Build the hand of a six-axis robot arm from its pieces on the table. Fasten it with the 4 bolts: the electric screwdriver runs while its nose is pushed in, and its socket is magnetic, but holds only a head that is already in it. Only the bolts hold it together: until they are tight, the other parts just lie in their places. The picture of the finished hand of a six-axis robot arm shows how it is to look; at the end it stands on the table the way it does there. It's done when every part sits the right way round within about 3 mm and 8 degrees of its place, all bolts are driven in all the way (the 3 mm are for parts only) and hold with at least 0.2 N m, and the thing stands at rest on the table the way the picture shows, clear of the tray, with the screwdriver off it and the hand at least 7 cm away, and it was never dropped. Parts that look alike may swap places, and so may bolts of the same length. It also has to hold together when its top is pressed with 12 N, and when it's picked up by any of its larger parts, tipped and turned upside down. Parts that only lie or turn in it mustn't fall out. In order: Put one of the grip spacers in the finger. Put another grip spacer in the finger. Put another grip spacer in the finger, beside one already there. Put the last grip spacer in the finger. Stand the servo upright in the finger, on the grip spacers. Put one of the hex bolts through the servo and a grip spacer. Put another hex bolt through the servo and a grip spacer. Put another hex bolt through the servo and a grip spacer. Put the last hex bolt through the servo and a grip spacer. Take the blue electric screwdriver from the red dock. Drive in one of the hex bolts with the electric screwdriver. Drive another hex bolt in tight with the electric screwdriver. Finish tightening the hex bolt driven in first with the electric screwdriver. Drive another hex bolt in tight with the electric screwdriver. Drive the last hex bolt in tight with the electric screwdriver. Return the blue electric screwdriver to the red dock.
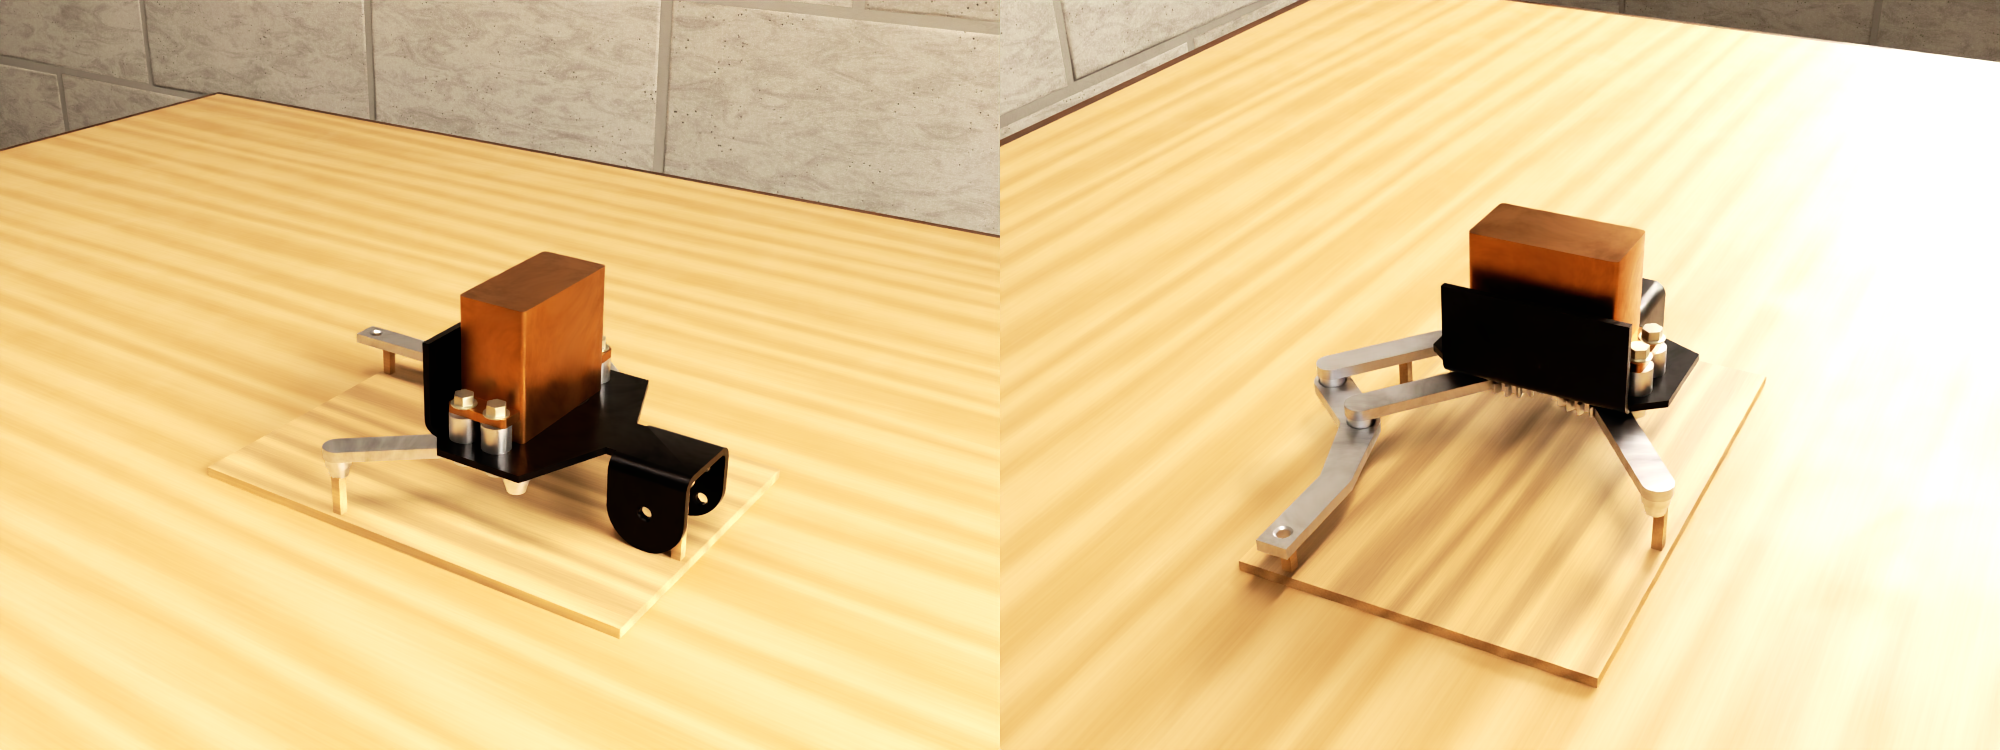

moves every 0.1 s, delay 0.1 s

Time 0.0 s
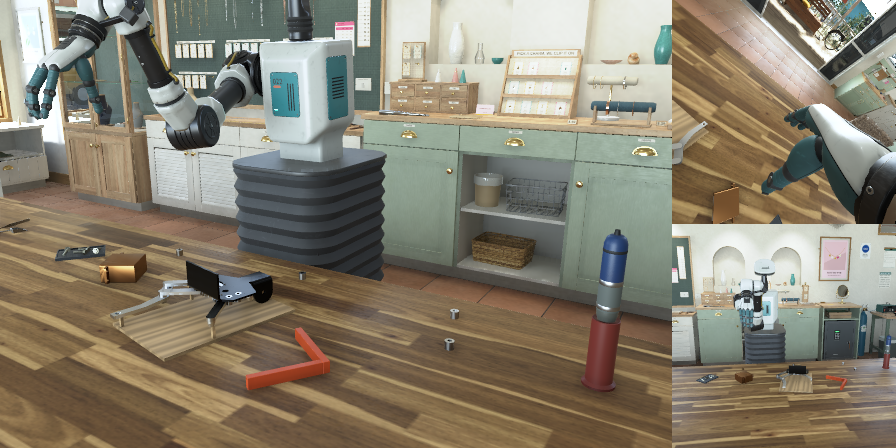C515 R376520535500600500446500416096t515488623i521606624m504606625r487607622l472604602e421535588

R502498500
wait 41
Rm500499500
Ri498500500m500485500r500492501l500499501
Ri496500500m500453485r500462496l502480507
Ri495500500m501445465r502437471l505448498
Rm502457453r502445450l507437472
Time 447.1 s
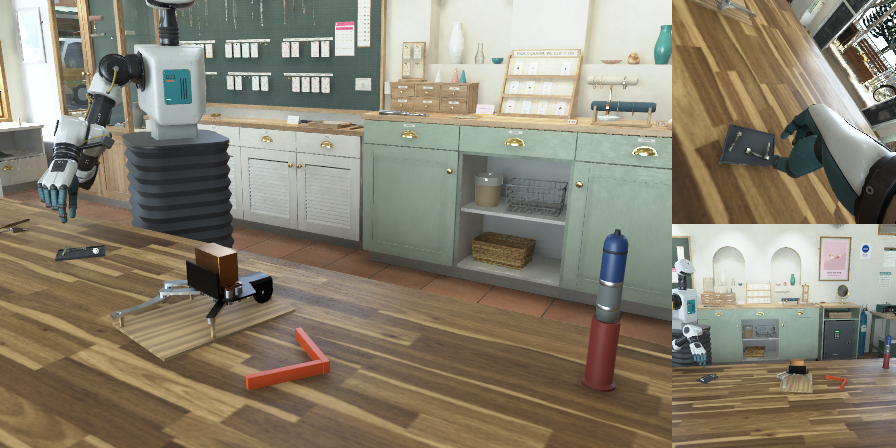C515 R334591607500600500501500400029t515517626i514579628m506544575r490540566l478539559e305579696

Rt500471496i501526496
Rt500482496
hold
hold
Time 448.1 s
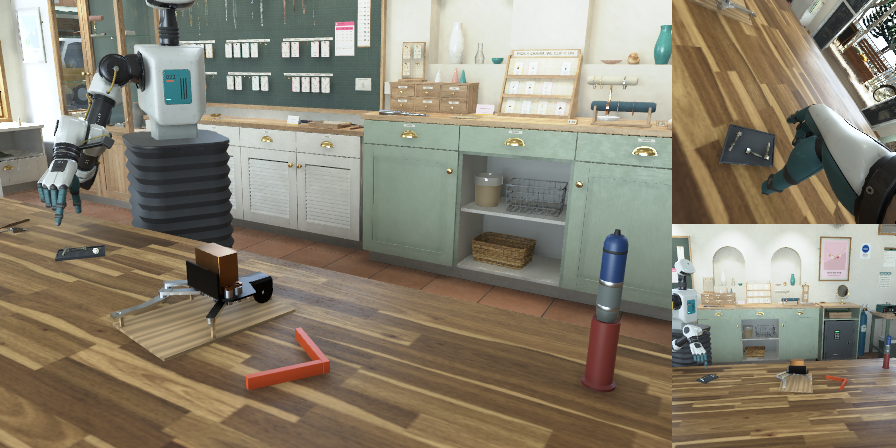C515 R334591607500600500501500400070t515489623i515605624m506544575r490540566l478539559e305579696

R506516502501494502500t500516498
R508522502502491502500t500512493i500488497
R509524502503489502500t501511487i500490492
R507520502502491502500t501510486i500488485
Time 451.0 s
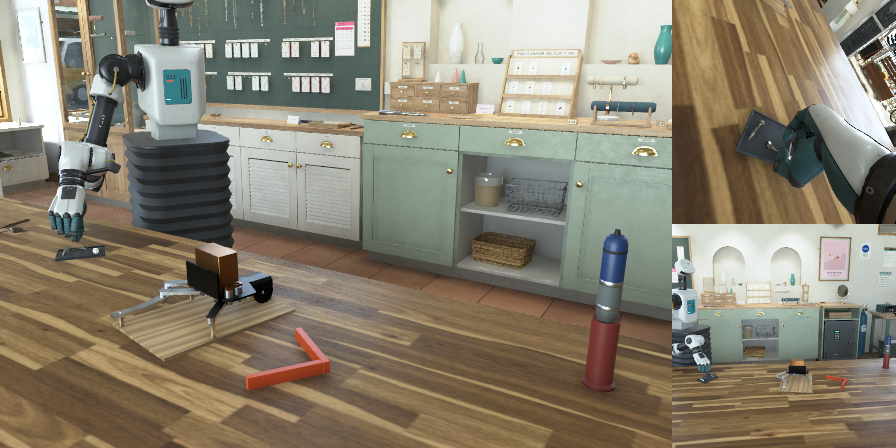C515 R337609608495600505518505402004t517533606i518561608m506543574r490540566l479539560e309583701

R499506502
R500503501
R500500501
hold
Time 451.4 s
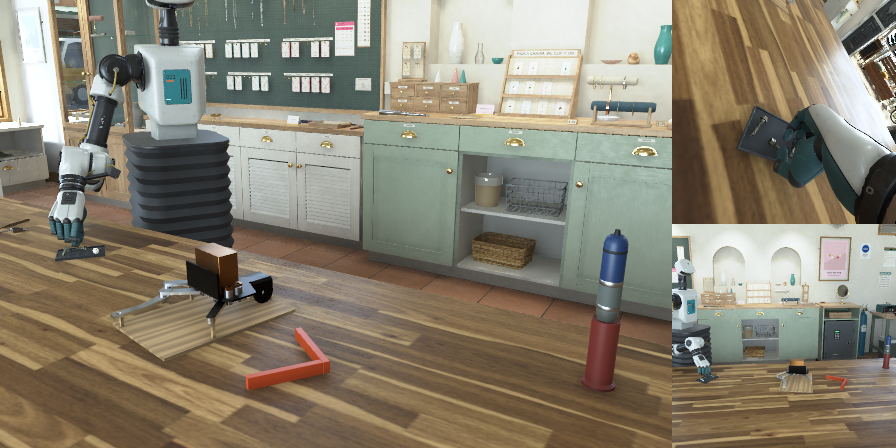C515 R337611608495600505518505402004t517533606i518561608m506543574r490540566l479539560e309583702

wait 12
R501500501
R501503502500501500500
R500506502
R500506501499502500500
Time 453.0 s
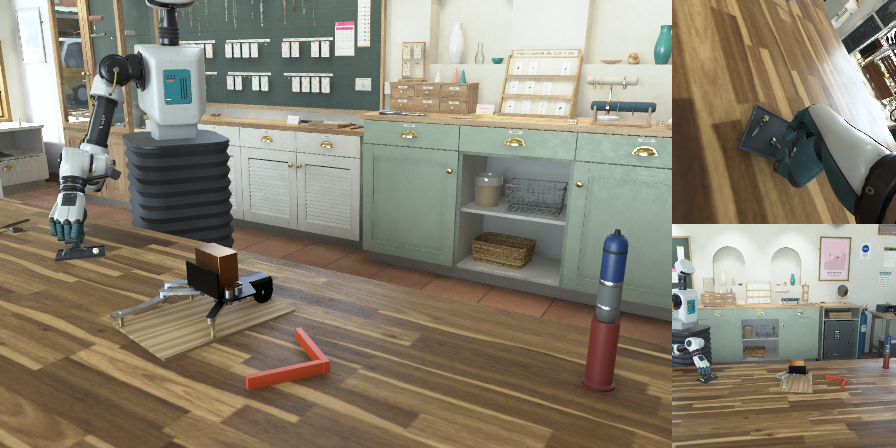C515 R337613608495600505517505402004t517533606i518561608m506543574r490540566l479539560e309583703

R501505501499502500500
R501505501
R500504501500501500500
hold
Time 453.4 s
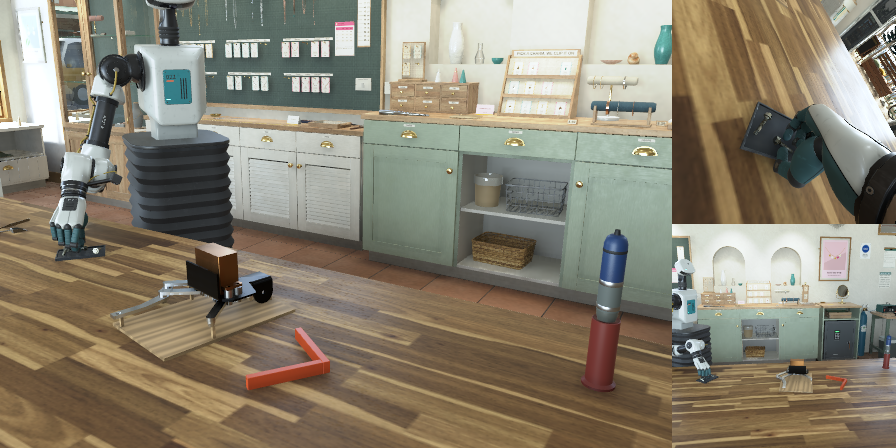C515 R337616608496600504515505401004t517533606i518561608m506543574r490540566l479539560e310584704

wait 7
R501499501
R501501501
R501502501
R500498501
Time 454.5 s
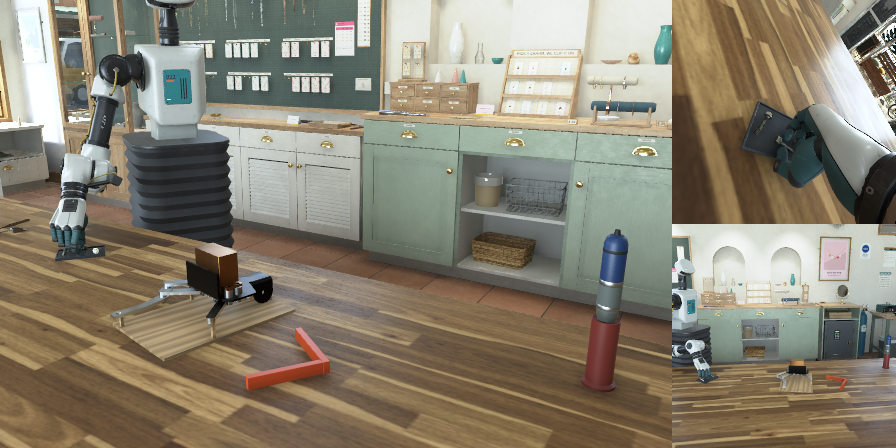C515 R337616608496600504515504401004t517533606i518560607m506543574r490540566l479539560e310584704

hold
Ri499500500
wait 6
Rt500503500i500497500
Rt500502499i500498499
Rt501504498i501496498m500500497r500500498l500500498
Rr500500497l501500497
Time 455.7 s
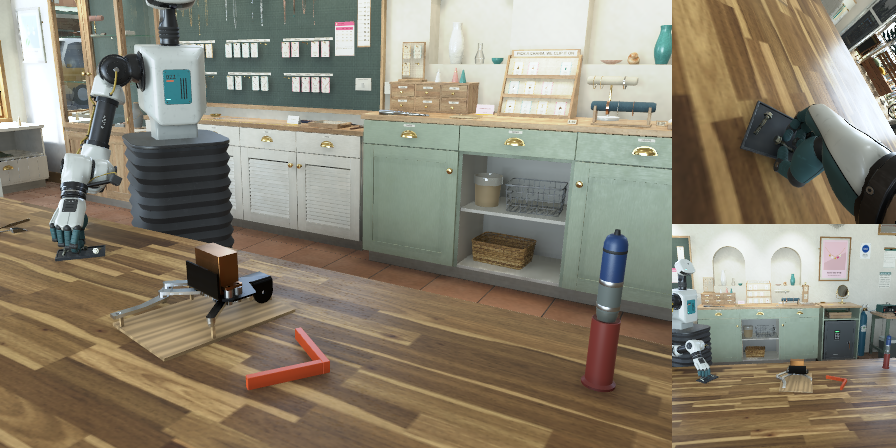C515 R337616608496600504515505401001t518535606i518559607m506543574r490540566l479539560e310584704

Rt500502499m500500497
Rt500501500m500500497r500500497l501501497
Rt500501500i500499500m500500497r500500497
R501499501t500501500i500499500m500500497l500500498
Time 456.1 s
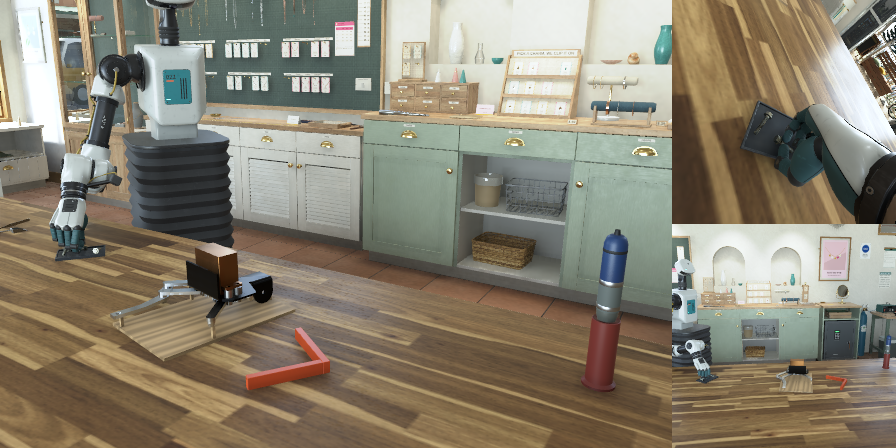C515 R337616608496600504515505401000t518538604i519556606m506544570r490540562l479539556e310584704

Rt500501500i500499500m500500497r500500497l500500498
R501500501t500501500i500499500m500500497l500500498
Rr500501498l500501498
Rt500502500i500499500m500501498
R500500501l500501499
